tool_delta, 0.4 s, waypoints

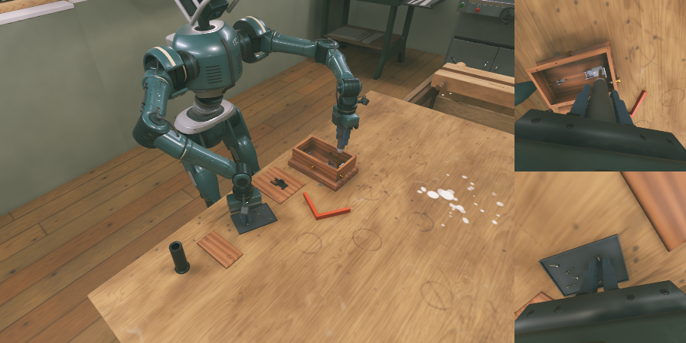R -79 884 783, 1 100 0, -95 0 -31, 10. L 286 717 1021, 0 100 1, 29 1 -96, 35. Base. Camera 905, -3 65 76, 100 5 0

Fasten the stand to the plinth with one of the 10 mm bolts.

R501500508500500500498 L500500508500500500465 B500500500
